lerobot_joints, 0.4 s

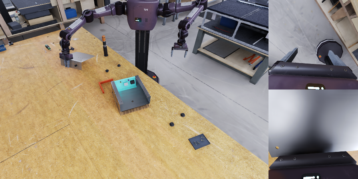R joints 81 64 -101 41 -57 14 86, 531 -658 825, 27 -6 -96, 23 97 0, 15. L joints -25 107 13 124 -70 6 130, 360 362 901, 0 0 -100, 0 -100 0, 110. Torso joints 700. Base. Camera 1708 97 1748, -71 -8 -70, -11 99 0
{"right_j1.pos": 80.5, "right_j2.pos": 64.5, "right_j3.pos": -101.1, "right_j4.pos": 40.8, "right_j5.pos": -56.9, "right_j6.pos": 14.0, "right_j7.pos": 85.8, "right_grip.pos": 13, "left_j1.pos": -25.0, "left_j2.pos": 107.3, "left_j3.pos": 12.9, "left_j4.pos": 123.7, "left_j5.pos": -70.3, "left_j6.pos": 5.9, "left_j7.pos": 130.4, "left_grip.pos": 100, "t1.pos": 700.3, "forward.pos": 0.0, "left.pos": 0.0, "turn_left.pos": 0.0}

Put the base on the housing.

{"right_j1.pos": 86.7, "right_j2.pos": 64.2, "right_j3.pos": -102.0, "right_j4.pos": 46.7, "right_j5.pos": -65.6, "right_j6.pos": 12.3, "right_j7.pos": 79.6, "right_grip.pos": 0, "left_j1.pos": -25.0, "left_j2.pos": 107.2, "left_j3.pos": 12.8, "left_j4.pos": 123.7, "left_j5.pos": -70.3, "left_j6.pos": 5.8, "left_j7.pos": 130.3, "left_grip.pos": 100, "t1.pos": 700.5, "forward.pos": 0.0, "left.pos": 0.0, "turn_left.pos": 0.0}
